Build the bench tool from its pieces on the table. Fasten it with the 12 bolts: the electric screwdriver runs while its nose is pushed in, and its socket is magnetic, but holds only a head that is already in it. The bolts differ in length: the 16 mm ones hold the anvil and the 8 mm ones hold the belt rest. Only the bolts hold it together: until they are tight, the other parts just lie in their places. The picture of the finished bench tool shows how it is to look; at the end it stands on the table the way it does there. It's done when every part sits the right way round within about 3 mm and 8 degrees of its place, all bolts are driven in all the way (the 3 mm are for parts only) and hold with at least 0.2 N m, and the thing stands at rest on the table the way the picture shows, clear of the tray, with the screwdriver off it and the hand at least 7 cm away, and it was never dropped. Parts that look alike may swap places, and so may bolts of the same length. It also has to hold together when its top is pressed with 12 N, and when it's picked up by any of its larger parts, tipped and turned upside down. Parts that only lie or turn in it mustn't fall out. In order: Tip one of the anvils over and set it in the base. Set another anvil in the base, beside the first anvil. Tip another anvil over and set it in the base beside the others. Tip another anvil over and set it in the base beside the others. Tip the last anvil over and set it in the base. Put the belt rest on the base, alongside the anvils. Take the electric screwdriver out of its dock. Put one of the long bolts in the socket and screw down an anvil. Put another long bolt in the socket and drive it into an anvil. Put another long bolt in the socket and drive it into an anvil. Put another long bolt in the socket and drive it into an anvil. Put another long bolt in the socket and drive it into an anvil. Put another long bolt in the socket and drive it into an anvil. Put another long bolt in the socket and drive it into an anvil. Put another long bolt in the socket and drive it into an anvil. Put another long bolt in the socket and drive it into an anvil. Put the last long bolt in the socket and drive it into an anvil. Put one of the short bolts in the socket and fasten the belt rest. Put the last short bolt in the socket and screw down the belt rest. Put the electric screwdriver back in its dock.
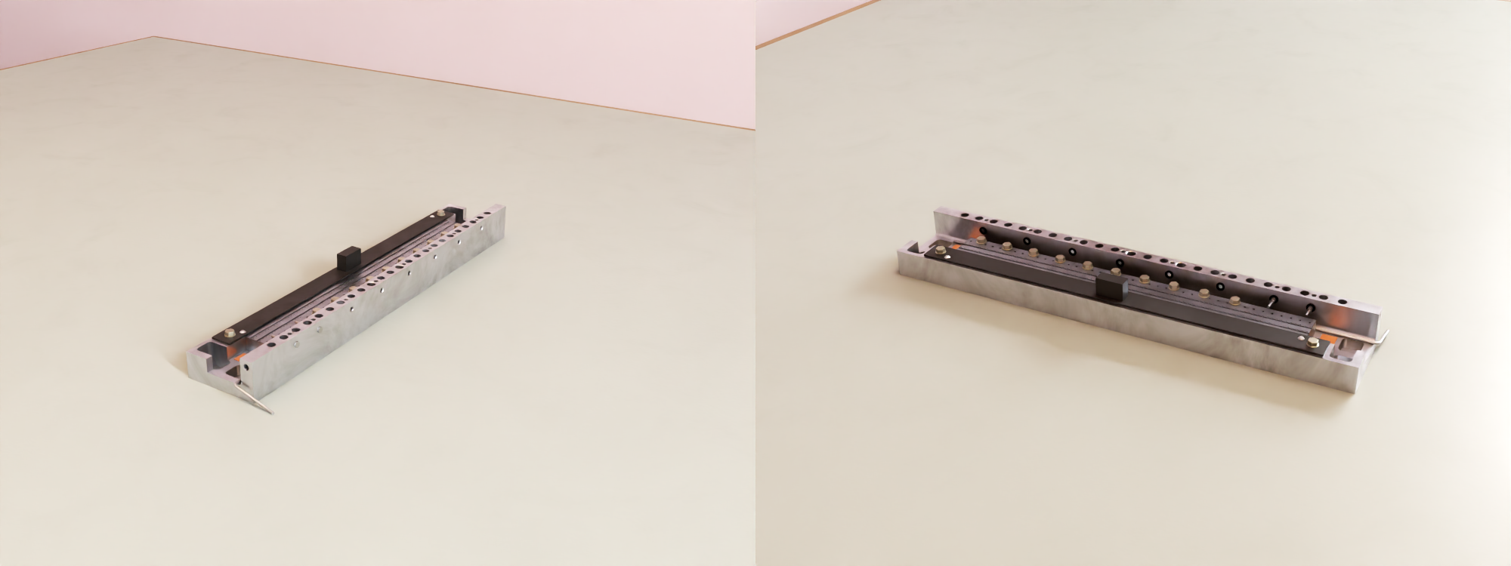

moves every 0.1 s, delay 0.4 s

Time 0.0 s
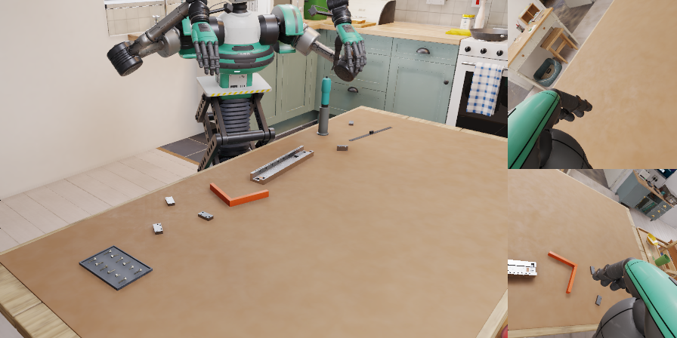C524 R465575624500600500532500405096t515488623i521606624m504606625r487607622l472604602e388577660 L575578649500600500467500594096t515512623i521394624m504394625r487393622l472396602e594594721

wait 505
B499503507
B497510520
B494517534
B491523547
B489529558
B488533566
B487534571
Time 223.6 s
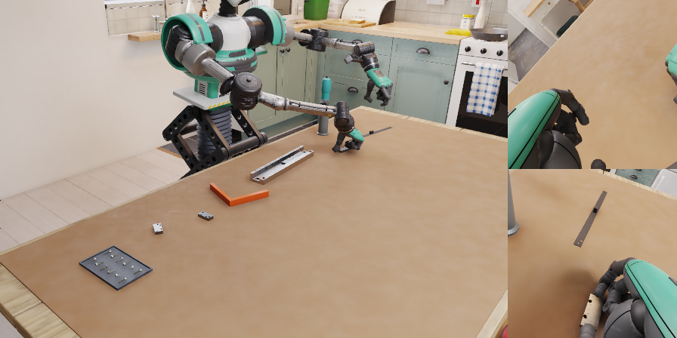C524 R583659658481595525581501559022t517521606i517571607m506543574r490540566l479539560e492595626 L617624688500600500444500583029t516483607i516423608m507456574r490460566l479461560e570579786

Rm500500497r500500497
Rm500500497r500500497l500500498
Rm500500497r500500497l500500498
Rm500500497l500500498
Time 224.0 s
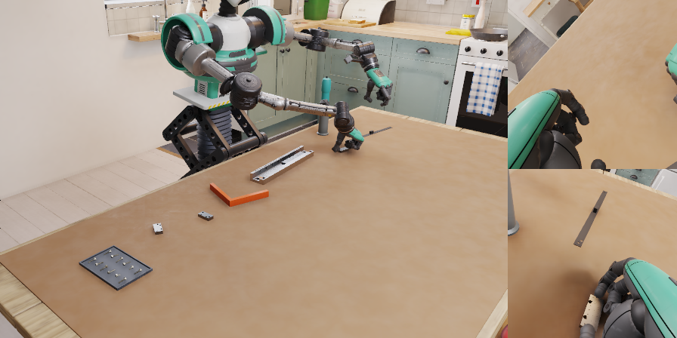C524 R582659658481595525581501559021t517521607i517571607m506543570r490540562l479539556e492595626 L617624688500600500444500583029t516483607i516423608m507456574r490460566l479461560e570579786

Rm500500497r500501498l500501498
Rl500501498
Rm500501498r499501498
Rr499501499l500501499
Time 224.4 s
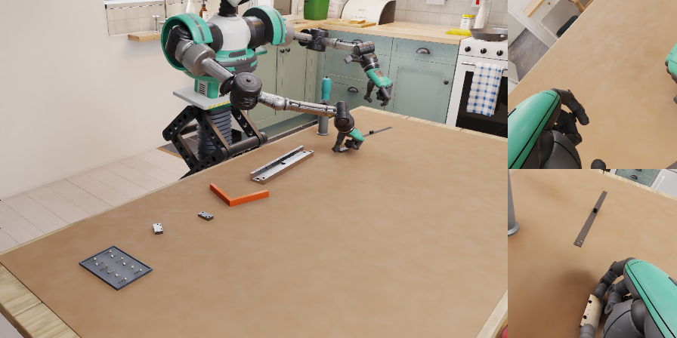C524 R582659658481595525581501559021t517521607i517571608m506543566r490540559l479540553e492595626 L617624688500600500444500583029t516483607i516423608m507456574r490460566l479461560e570579786

Rm500501499
Rr500502499
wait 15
R499494499
R499484499
R491479494500499500500
R477482485500496500500
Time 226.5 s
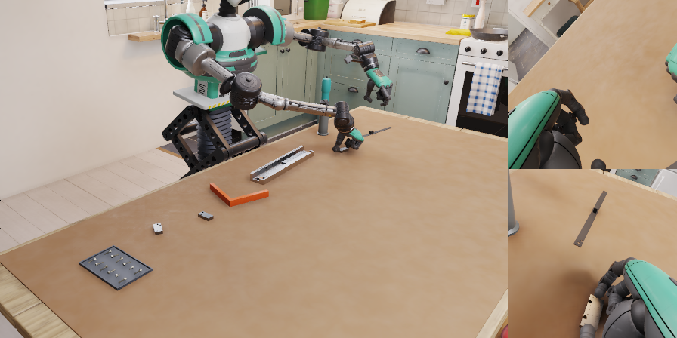C524 R582659658481595525581501559022t517521607i517571608m506545563r490543556l478542551e492595626 L617624688500600500444500583029t516483607i516423608m507456574r490460566l479461560e570579786

R467488476501495500500
R462492471501495500500
R460495470501494501500
R460496470501494501500
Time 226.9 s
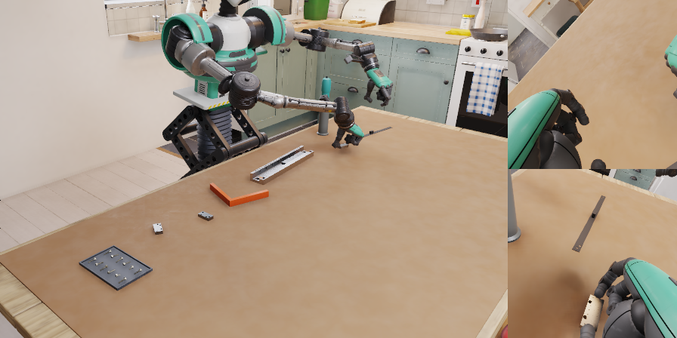C524 R580653656481595525580501560022t517521607i517571608m506545563r490543556l478542551e487594618 L617624688500600500444500583029t516483607i516423608m507456574r490460566l479461560e570579786

R460497471500494501500
R458498472500494501500e466497480
R458498472501494500500
R459498471501494501500
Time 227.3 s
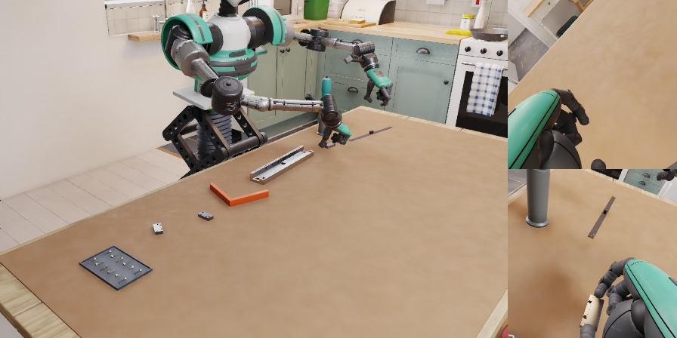C524 R561650642479595523575500566022t517521607i517571608m506545563r490543556l478542551e473595607 L617624688500600500444500583029t516483607i516423608m507456574r490460566l479461560e570579786

R460497470500494501500
R461497469500494501500
R460497470501494500500e470492491
R460497472501494500500
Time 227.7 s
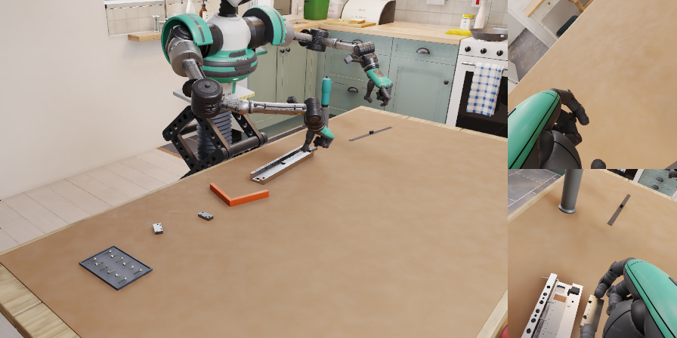C524 R543649630477595521569500572022t517521607i517571608m506545563r490543556l478542551e457594599 L617624688500600500444500583029t516483607i516423608m507456574r490460566l479461560e570579786

R469502479500496501500
R483510488500498501500
R494510495
R498505499
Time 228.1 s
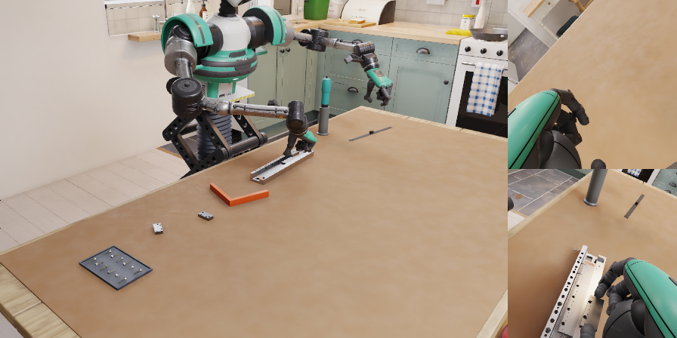C524 R526647617475595520563500578022t517521607i517571608m506545563r490543556l478542551e444591595 L617624688500600500444500583029t516483607i516423608m507456574r490460566l479461560e570579786

hold
hold
hold
hold
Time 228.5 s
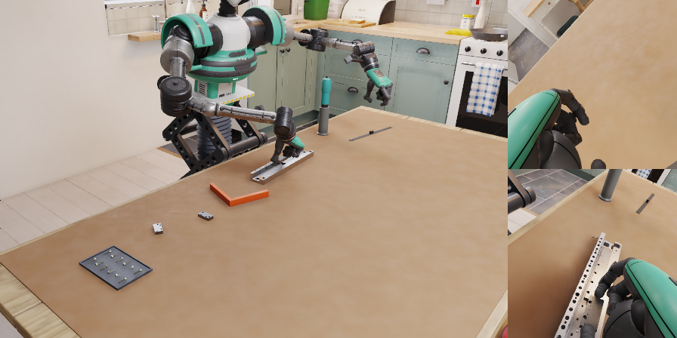C524 R522651613474595519561501579022t517521607i517571608m506545563r490543556l478542551e441592595 L617624688500600500444500583029t516483607i516423608m507456574r490460566l479461560e570579786

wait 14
Rt499510497
hold
hold
hold
